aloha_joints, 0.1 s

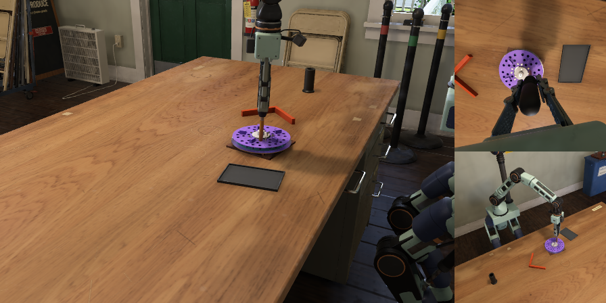R joints -33 40 -2 81 0 58 6, 529 295 145, 3 -1 -100, -42 91 -2, 32. Torso joints 306. Base. Camera 110 1312 509, 42 -81 -42, -89 -46 1
[-0.569, 0.694, -0.039, 1.419, 0.006, 1.010, 0.100, 0.23, 0.306, 0.000, 0.000, 0.000]

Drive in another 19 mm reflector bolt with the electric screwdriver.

[-0.669, 0.622, -0.092, 1.562, -0.072, 0.864, 0.204, 0.00, 0.306, 0.000, 0.000, 0.000]
